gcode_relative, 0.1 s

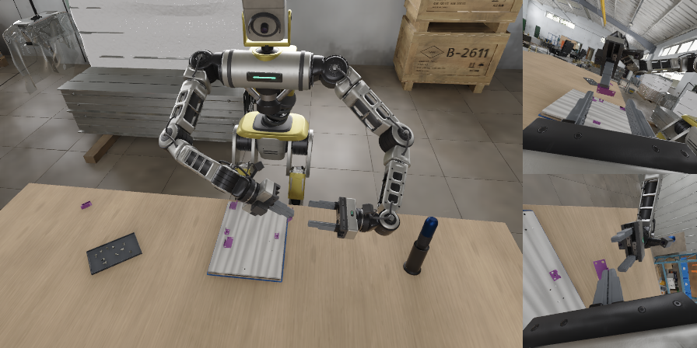R 481 123 907, -11 79 -60, 10 61 78, 0. L 462 189 894, 6 -99 10, -99 -4 17, 58. Base. Camera 1140 176 1590, -76 -15 -63, -17 99 -3

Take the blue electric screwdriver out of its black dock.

T1 G91 G1 X2.5 Y-5.5 Z-14.3 A-9.6 B-1.6 C0.5 S0.0
T2 G91 G1 X-13.1 Y5.9 Z9.1 A5.4 B-0.5 C0.0 S57.7
